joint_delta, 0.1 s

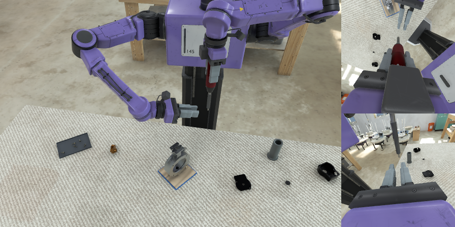R joints 100 52 56 112 18 -53 77, 393 -23 259, -26 94 -22, 96 27 3, 18. L joints 137 25 75 104 -14 -106 34, 385 29 432, 0 -1 -100, -95 -30 0, 35. Torso joints 784. Camera 1136 -5 1008, -69 -10 -72, -12 99 -3

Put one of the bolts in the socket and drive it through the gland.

R546574460485424412468500 L492439474426497518576490 T501
